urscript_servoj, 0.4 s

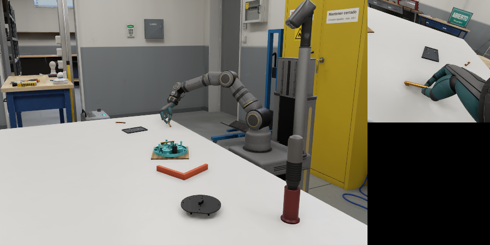R joints 68 38 15 72 35 68 -52, 425 -332 20, 2 46 -89, 99 -13 -5, 0, tips 13 35 103, 14 45 104, 6 38 54. Torso joints 309. Base. Camera 1070 1349 448, -39 -89 -23, -91 41 -1
servoj([1.1928, 0.6618, 0.2662, 1.2652, 0.6195, 1.1936, -0.9066])
rq_move(255)
set_thumb([0.013, 0.035, 0.103])
set_index([0.014, 0.045, 0.104])
set_middle([0.006, 0.038, 0.054])
set_torso([0.309])
set_base([0.000, 0.000, 0.0000])

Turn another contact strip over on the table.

servoj([1.2177, 0.6309, 0.2789, 1.3486, 0.6544, 1.1107, -0.9704])
